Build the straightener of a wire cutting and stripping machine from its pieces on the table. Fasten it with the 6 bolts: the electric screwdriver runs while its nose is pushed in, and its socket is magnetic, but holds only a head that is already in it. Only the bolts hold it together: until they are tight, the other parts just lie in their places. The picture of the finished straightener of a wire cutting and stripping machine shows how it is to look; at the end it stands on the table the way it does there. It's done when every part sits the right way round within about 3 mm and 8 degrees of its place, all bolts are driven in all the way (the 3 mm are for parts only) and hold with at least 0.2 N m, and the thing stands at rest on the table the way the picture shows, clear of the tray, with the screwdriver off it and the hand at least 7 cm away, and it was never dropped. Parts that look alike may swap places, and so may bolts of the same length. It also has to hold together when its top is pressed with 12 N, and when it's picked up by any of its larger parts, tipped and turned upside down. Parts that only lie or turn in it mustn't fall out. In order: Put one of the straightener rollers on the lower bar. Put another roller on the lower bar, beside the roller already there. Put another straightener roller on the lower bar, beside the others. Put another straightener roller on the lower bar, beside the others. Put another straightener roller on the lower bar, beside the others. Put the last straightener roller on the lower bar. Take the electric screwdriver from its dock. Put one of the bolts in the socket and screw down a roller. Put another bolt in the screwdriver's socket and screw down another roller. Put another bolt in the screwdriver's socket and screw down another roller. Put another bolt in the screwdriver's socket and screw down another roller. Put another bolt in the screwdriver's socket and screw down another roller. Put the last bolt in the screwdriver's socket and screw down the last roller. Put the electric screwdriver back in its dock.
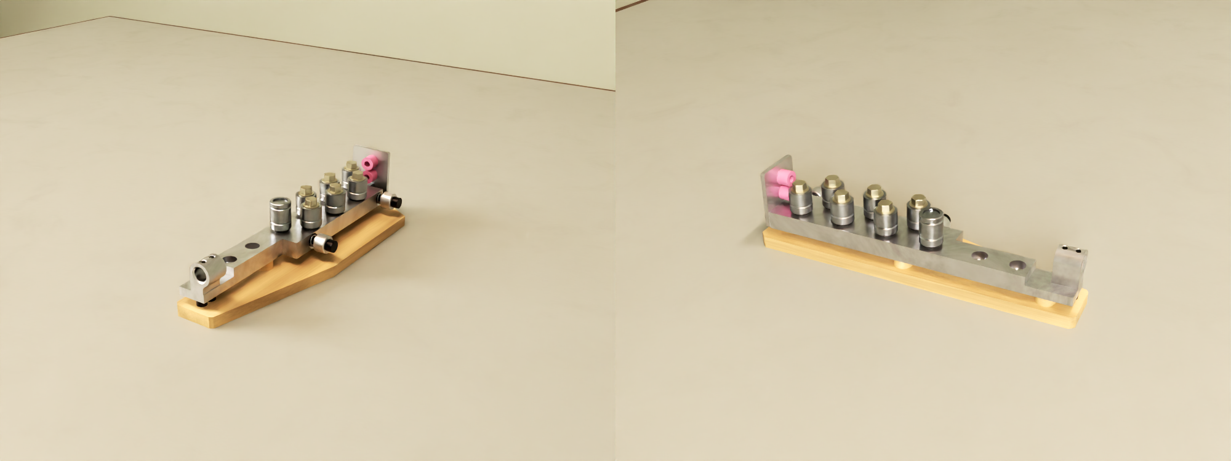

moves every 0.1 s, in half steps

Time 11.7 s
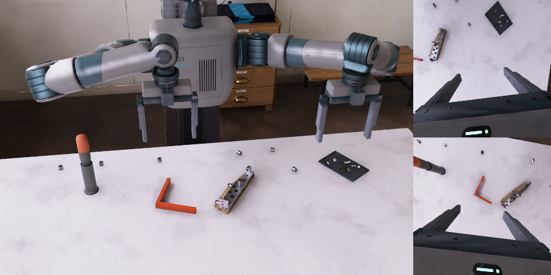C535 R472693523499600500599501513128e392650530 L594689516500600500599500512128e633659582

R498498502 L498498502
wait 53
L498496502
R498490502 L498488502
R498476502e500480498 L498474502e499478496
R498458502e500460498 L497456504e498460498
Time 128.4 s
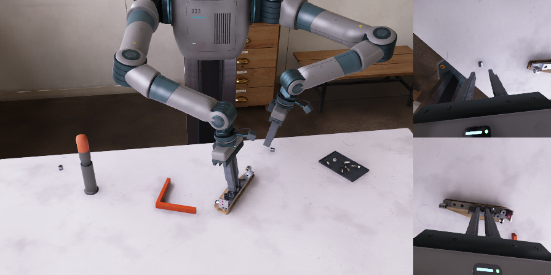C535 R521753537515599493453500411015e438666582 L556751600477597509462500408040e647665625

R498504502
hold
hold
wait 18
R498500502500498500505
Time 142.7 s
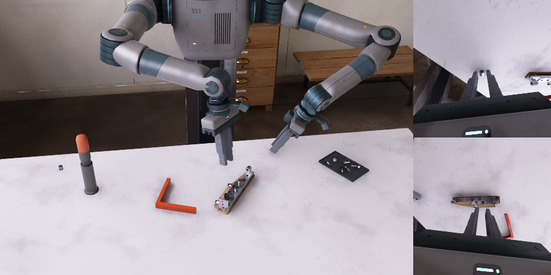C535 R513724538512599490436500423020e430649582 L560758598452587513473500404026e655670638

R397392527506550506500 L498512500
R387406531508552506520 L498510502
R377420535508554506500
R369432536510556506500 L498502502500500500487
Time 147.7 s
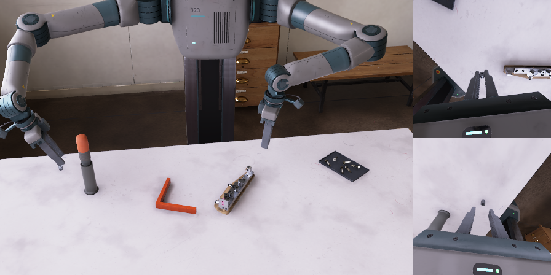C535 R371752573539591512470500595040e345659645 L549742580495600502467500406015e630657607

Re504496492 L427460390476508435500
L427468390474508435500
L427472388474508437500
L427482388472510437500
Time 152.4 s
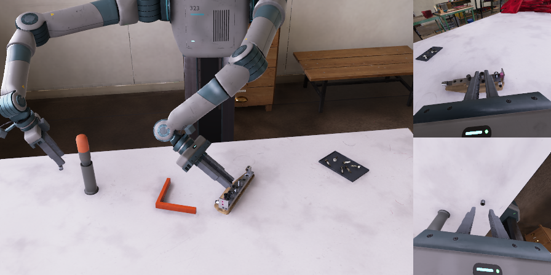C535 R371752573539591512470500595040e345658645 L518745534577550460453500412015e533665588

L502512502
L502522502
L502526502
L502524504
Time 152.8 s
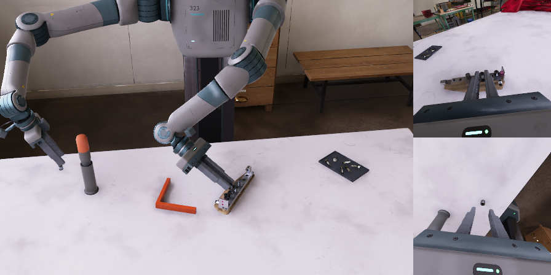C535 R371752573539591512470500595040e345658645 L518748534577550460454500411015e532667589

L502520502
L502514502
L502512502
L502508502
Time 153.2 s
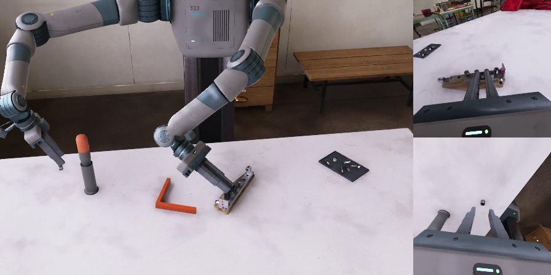C535 R371752573539591512470500595040e345658645 L518751534577550460454500411015e531669589

L502506502
L502504502
hold
hold
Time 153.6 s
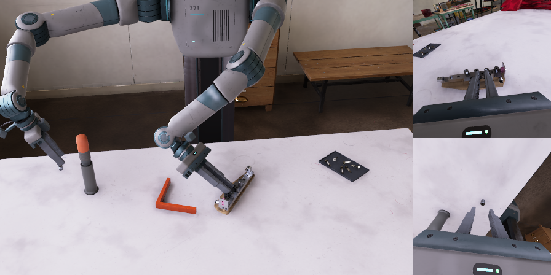C535 R371752573539591512470500595040e345658645 L518752534577550460453500411015e531670590

L502500502500500500500
hold
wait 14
L502500502500500500505
hold
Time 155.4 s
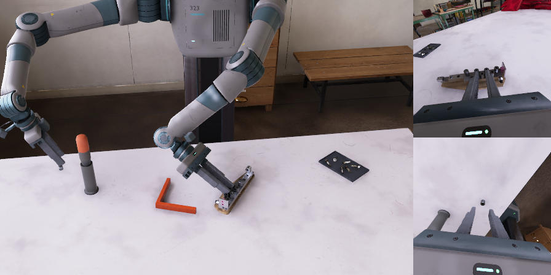C535 R371752573539591512470500595040e345658645 L518752534577550460453500411020e531671590

L502500502
hold
hold
hold
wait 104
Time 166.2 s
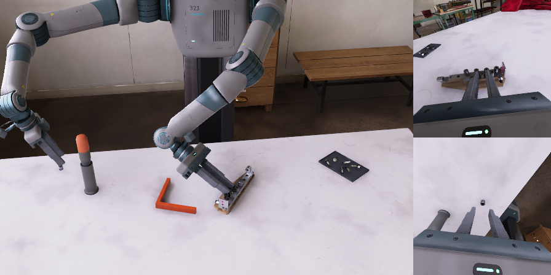C535 R371752573539591512470500595040e345658645 L518752534577549460453500411020e531671590

R502498502500500500486
R498504500502500492500 L502482502
R490514498504500484500 L502458502
R486522498507500476500 L518434507504506506500
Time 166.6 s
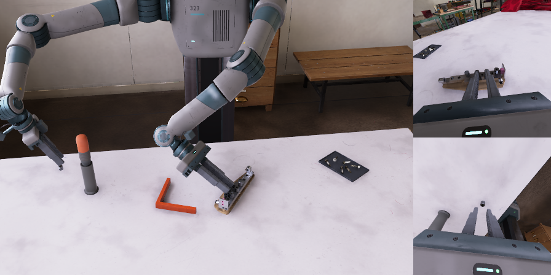C535 R370753573543589514470500595026e346659644 L518749534577550460453500412020e531669589

R484524498509500472500 L538422517506512512500
R486524500509500474500 L565424532511520518500
R494520500 L593438547517524527500
R498518500502500490500 L616454557523526533520
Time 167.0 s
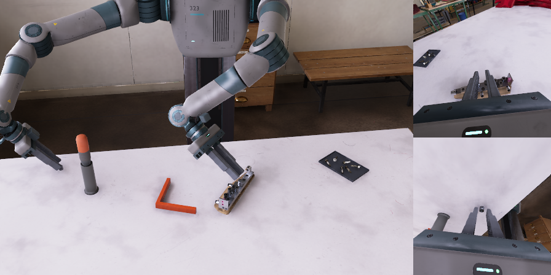C535 R368757572554582517470500595026e349665638 L527739538567559455444500417022e548654584

R500516502 L628470566527526537500
R500514502 L632480570529526537500e729426523
R502510502 L634490572531526537500
R500508502 L634496574533524535500
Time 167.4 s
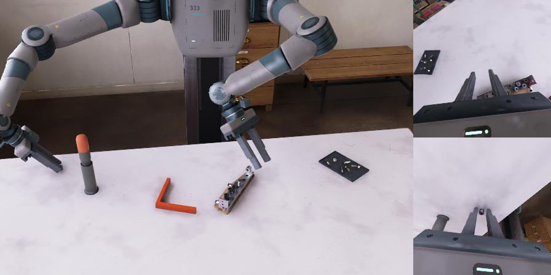C535 R368759572555581517470500595026e351667636 L547736547547577457432500426040e583642586

L634502576535524535500e724468582
R502502502500500500483 L634504574535524533500
L634506572535524533500
L634508570535524531500e688494629
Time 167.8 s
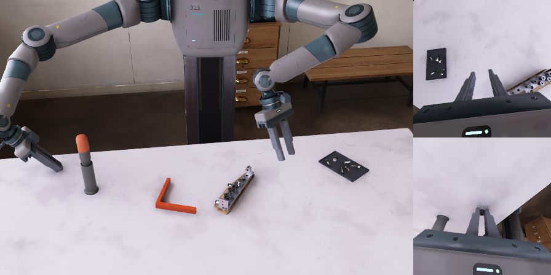C535 R368760572555581518470500595014e351668635 L568736558528590467423500436040e618637600

L634510570537524529500
L634512568537524529500
R500500504500500502494 L632516568537524527500
L632520568537526525500e612540629
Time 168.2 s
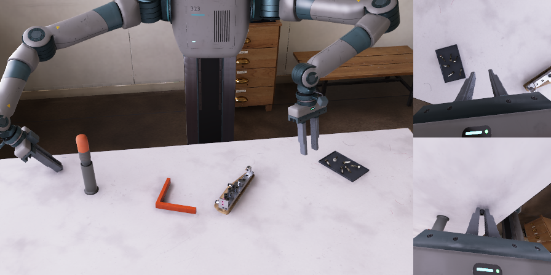C535 R368760572555581517470500595014e351668635 L588739568510598484416500446040e643638621

L632526568539528523500
L632528568539528521500
L626532564537528519500
L612534559532528515500
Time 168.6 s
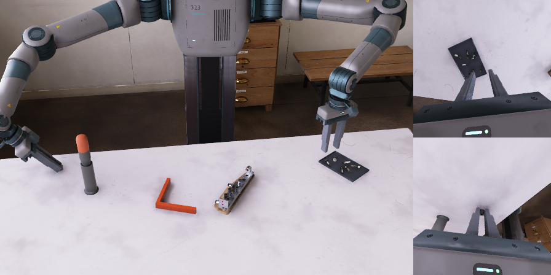C535 R368760572555582517470500595014e351668635 L608743578498600504409500459040e656644638

L589536547524526511500
L563532534516522506500
R500500502500500500500 L537522521
L518512511
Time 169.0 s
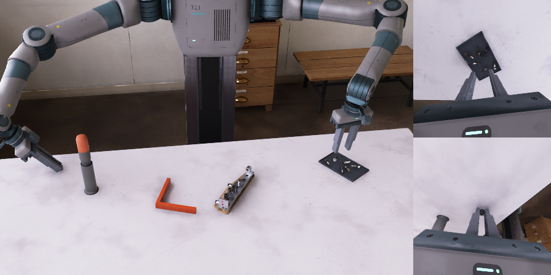C535 R368760572555582517470500595014e351668635 L618748583495599513405499469040e659648643

hold
hold
hold
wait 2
R500498502500500506500
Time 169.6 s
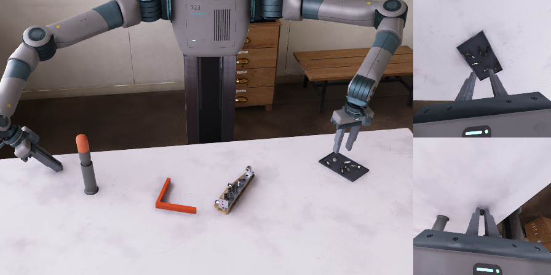C535 R368760572555581517470500595014e351668635 L619749583495599513405499470040e659648643

R500494502496500516500
R500488502491500530500
R500486504485500548500
R502484502480500563500
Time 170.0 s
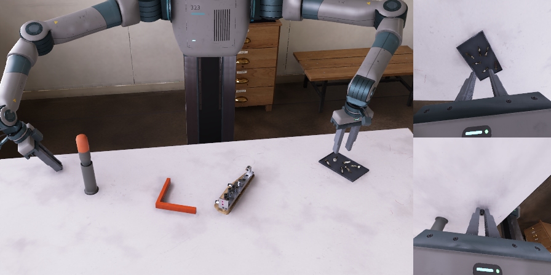C535 R367759573544588515470499595014e348663640 L619749583495599513405500470040e659648643

R504484502474500577500
R504486500472498585500
R504488498469498589500
R504490498467498591500
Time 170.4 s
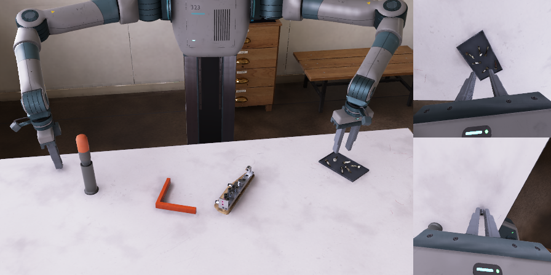C535 R367758573503600503470498595014e344656647 L619749583495599513405500470040e659648643

R502492496467500593500
R502492494467500593500e540510419
R502494494467500591500 L500498502
R502496494470498585500
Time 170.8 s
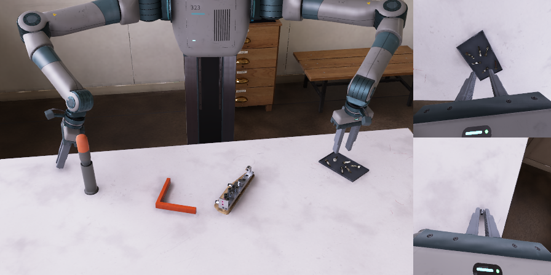C535 R368757573455589488470498595014e349656638 L619749583495599513405500470040e659648643

R504500496474498571500
R504502498478498555500e562542414
R504504498485500536500 Le496494492
R502504500e529518465
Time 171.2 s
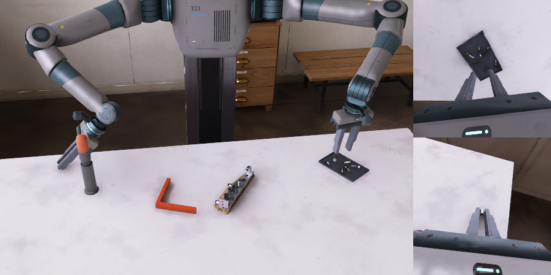C535 R368758573429567478470500595014e358663624 L619749583495599513405500470040e659649643

hold
hold
hold
hold
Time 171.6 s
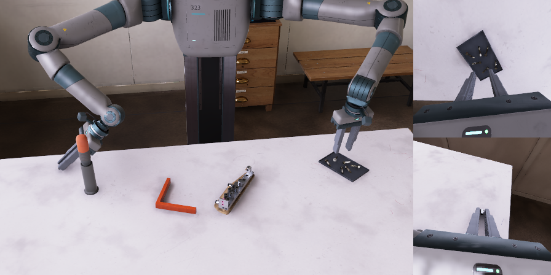C535 R369758573427564477470500595014e359664623 L619749583495599513405499470040e659648643

hold
hold
hold
R498502502500500498514
R498502502500500498512
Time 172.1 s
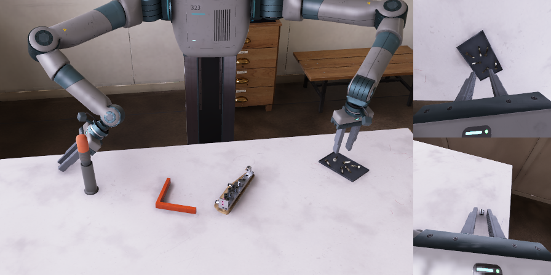C535 R369758573427564477470500595028e359664623 L619749583495599513405499470040e659648643

hold
R500498500500500500500
hold
hold
hold
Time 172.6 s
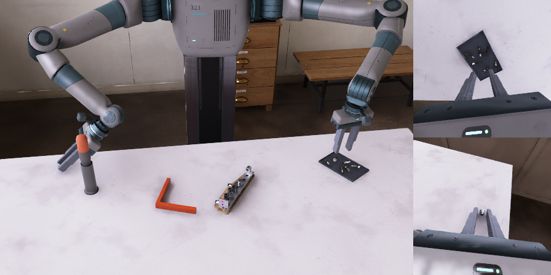C535 R368758573427564477470500595026e359664623 L619749583495599513405500470040e659648643

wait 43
R500498502502500494500
R500496502507500480500
R498496502513500460500
R496496504522498437500
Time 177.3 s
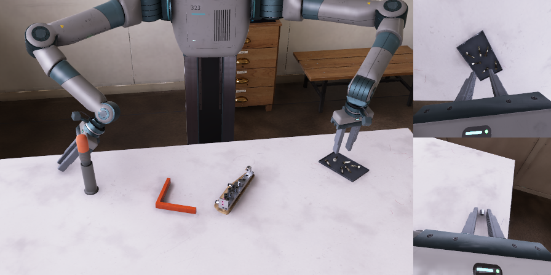C535 R368758573435573480470499595026e356662626 L619749583495599513405499470040e659648643

R498496506526498417500
R500494504529498405500
R502492500529498399500
R504492496529498397500e468506569
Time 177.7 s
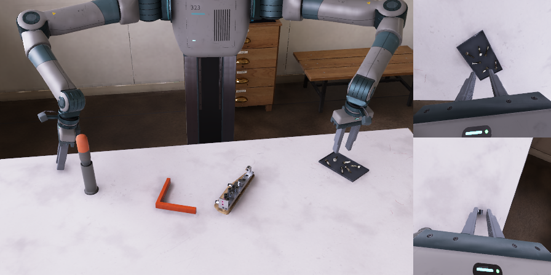C535 R368759574477597495469497595026e346656642 L619748583495599513405499470040e659648643

R504490494529498397500e485534538
R504490494529498399500
R502490496527498407500
R506492496520498421500
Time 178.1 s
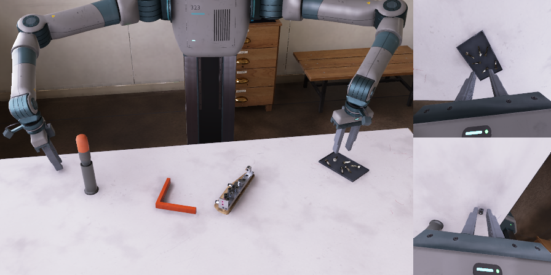C535 R367758573527595512467498594026e345661646 L619749583495599513405500470040e659648643

R506498498516500438500
R506504498509500460500
R504510500
R502510502500500492500
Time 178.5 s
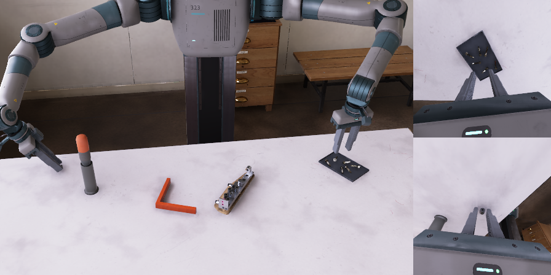C535 R368759573547586517467500594026e349667640 L619749583495599513405500470040e659648643

R502510502
hold
R500502502500500502487
R500502502
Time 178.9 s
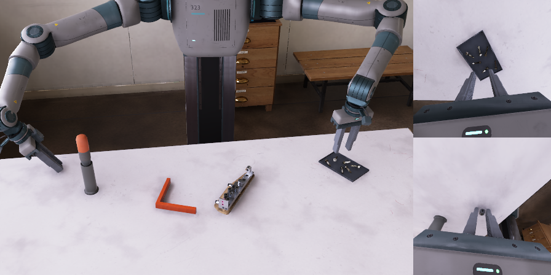C535 R368760573548586517467500594014e349668639 L619749583495599513405500470040e659648643

hold
R502502502500500500500
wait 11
R502496502
R502476502500498500500
R504446500500492500500
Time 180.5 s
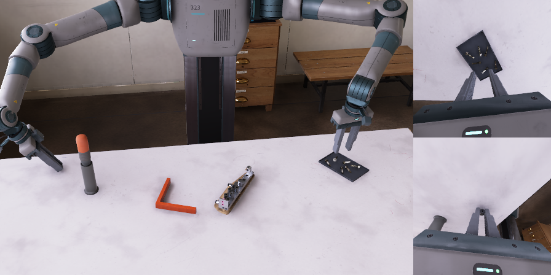C535 R368760573548586517467500594015e349667639 L619749583495599513405500470040e659648643

R512406498498484502500
R524378499498474506500
R540364495496468510500
R556362492494462512500
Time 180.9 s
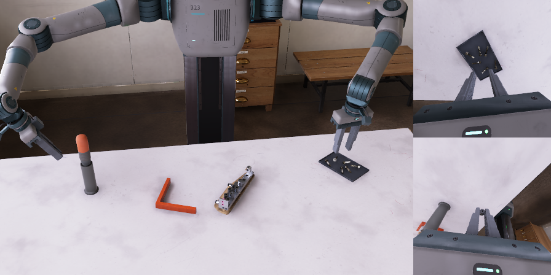C535 R371744572543588521457500590015e347661641 L619748583495599513405500470040e659648643

R572368486492456516500
R586376484489454518500
R599386481487452518500
R607396479485450518500
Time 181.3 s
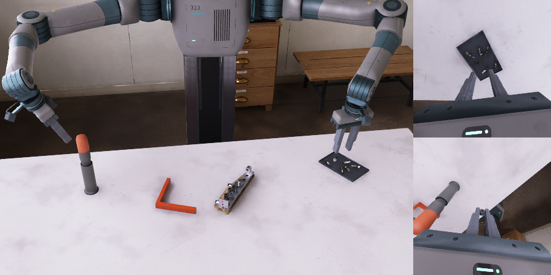C535 R383725569530592524437500578015e349653637 L619749583495599513405500470040e659648643

R615406475484448516500
R621416473482448515500e544456433
R625424472480448513500
R629432472480448513500
